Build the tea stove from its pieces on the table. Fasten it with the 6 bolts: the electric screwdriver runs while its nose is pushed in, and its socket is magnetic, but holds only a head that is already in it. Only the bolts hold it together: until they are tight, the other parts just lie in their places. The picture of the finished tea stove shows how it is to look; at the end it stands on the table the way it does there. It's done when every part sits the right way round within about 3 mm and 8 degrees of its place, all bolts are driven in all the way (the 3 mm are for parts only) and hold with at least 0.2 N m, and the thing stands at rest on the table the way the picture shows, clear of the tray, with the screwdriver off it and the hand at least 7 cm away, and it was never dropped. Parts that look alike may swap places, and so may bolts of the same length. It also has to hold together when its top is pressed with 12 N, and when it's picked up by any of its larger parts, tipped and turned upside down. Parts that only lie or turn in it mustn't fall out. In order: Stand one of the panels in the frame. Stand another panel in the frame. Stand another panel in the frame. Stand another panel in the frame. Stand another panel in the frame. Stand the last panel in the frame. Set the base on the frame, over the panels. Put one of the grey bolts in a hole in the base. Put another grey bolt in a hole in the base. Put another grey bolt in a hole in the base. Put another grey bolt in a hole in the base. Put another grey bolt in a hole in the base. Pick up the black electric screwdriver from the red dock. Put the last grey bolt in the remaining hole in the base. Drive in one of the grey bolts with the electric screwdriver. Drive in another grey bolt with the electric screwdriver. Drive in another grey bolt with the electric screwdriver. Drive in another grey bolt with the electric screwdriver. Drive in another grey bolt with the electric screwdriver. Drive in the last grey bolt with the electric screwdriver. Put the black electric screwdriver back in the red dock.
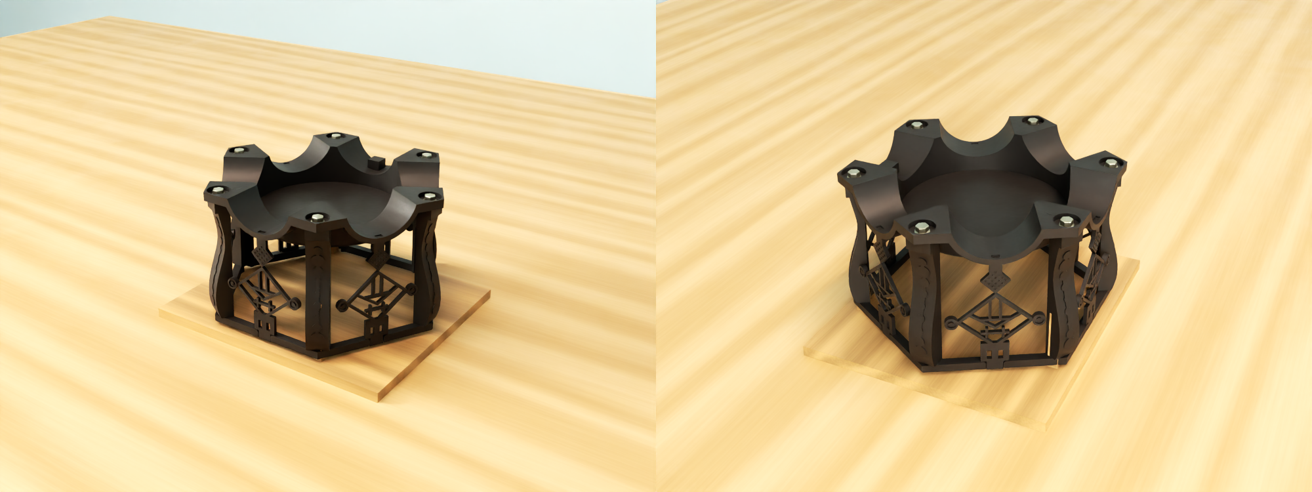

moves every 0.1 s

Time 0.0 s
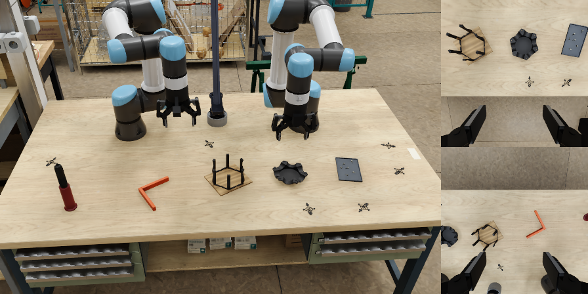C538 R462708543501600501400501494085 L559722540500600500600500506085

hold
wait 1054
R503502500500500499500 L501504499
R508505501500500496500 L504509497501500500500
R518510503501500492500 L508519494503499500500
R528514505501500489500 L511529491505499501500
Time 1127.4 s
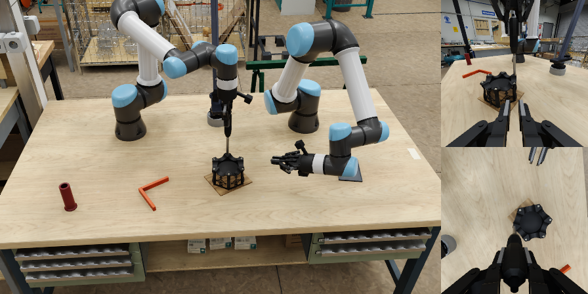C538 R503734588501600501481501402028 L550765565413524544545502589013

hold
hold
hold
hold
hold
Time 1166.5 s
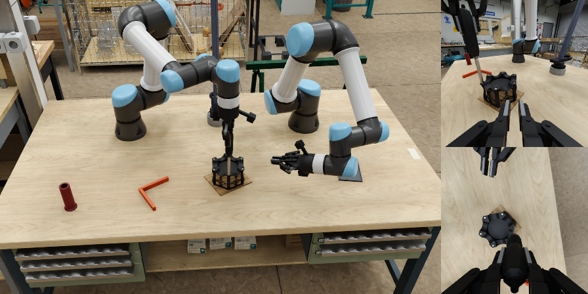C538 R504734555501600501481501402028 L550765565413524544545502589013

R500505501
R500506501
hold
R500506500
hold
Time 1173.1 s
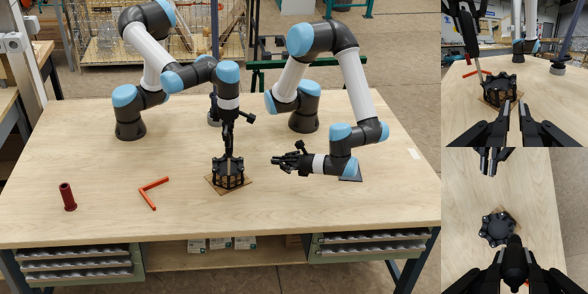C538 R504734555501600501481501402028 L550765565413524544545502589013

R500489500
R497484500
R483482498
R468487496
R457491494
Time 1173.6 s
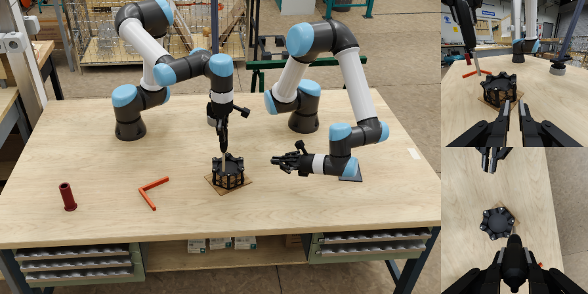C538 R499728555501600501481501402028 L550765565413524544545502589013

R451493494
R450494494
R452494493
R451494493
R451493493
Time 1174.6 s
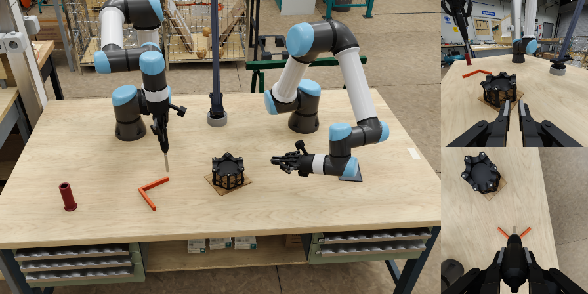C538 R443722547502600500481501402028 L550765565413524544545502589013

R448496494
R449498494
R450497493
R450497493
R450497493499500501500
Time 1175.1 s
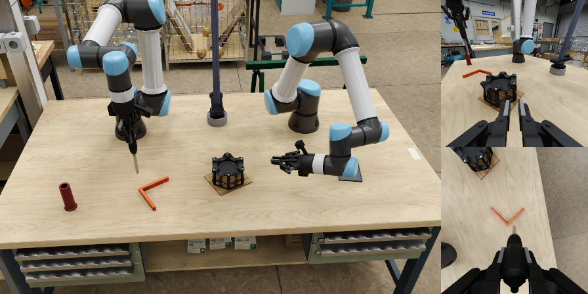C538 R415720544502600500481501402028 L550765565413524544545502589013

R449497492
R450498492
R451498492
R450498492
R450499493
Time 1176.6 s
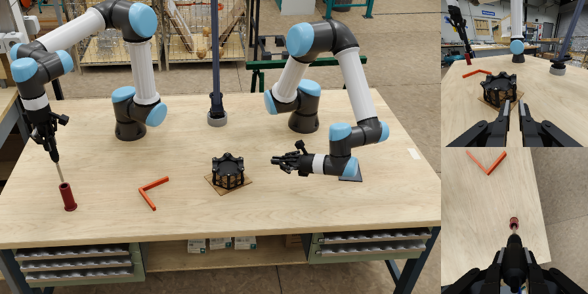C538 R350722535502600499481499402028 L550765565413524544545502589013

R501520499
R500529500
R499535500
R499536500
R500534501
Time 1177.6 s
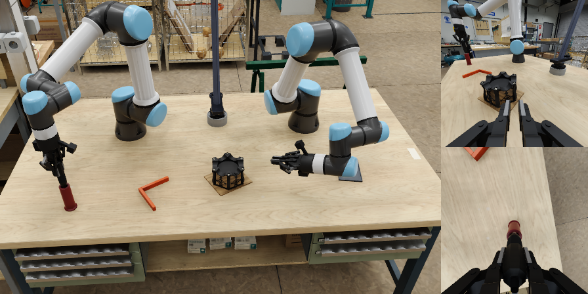C538 R350751535502600499481499402028 L550765565413524544545502589013

R500508501
R500507501
R500505500
R500502500
hold
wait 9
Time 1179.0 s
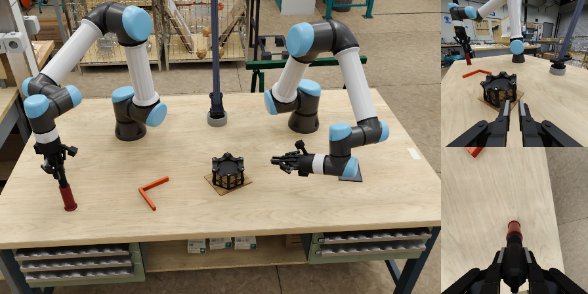C538 R350754535502600499481499402028 L550765565413524544545502589013

R500502500500500500519
hold
hold
R500500500
R500496500
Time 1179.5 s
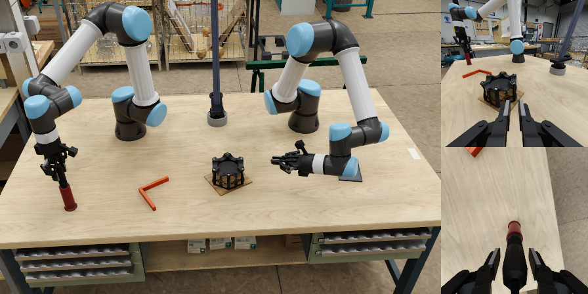C538 R350754535502600499481499402047 L550765565413524544545502589013

R500489500
R500479500
R500469500
R500465500
R499468501501500500500
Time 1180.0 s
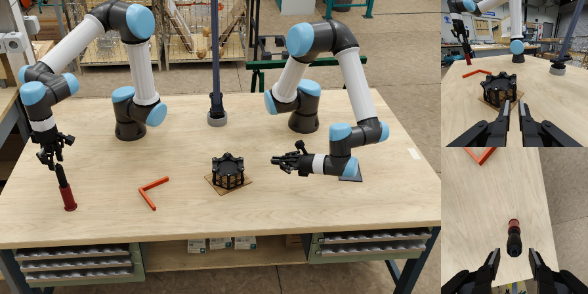C538 R350740535502600498481499402047 L550765565413524544545502589013

R499475501
R499484500
R500491500
R500497500
hold
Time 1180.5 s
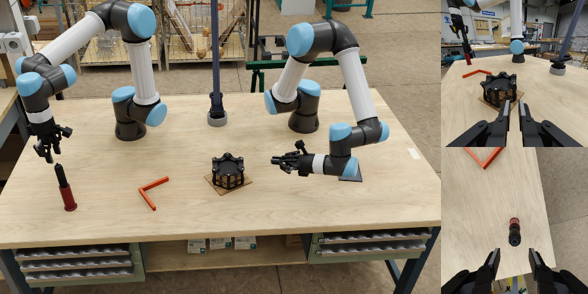C538 R350734535502600499481499402047 L550765565413524544545502589013

hold
hold
hold
hold
hold
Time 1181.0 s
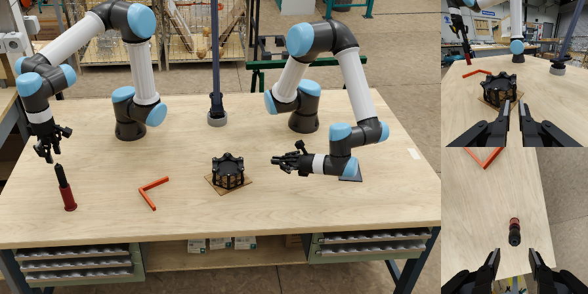C538 R350734535502600499481500402047 L550765565413524544545502589013

hold
hold
hold
hold
hold
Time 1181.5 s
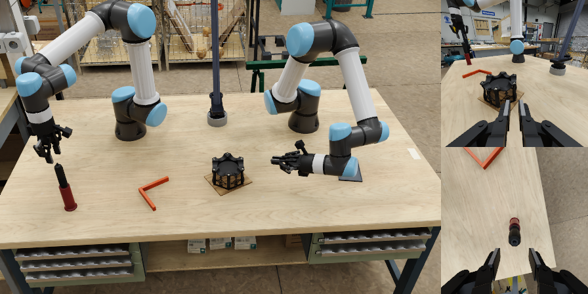C538 R350734535502600499481500402047 L550765565413524544545502589013

done
